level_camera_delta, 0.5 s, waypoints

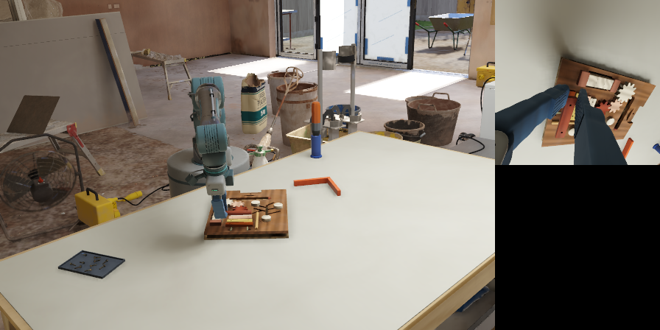R -106 634 1402, 3 95 30, 5 -30 95, 16. Base. Camera 713, -2 34 94, 100 5 0

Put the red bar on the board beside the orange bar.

R490527491500500500496 B500500500
